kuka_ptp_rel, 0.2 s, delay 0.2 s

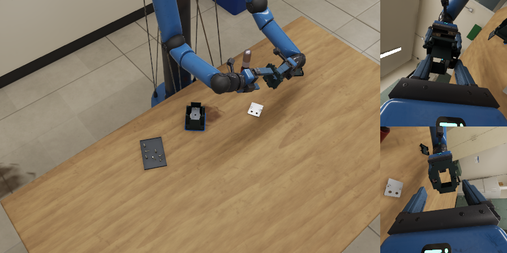R joints 4 8 95 67 -90 26, 522 -45 244, 17 91 -38, 26 33 91, 87. L joints 3 15 51 108 -90 -7, 526 28 211, 17 -94 29, -25 -33 -91, 57. Torso joints 742. Base. Camera 1140 -924 1359, -45 37 -81, 63 77 -1

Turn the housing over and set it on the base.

R: PTP_REL {A1 0.02, A2 0.02, A3 -0.05, A4 0.01, A5 -0.01, A6 -0.02}
L: PTP_REL {A1 -0.51, A2 0.07, A3 0.24, A4 0.18, A5 0.55, A6 0.14}
L: GRIP(47.4)
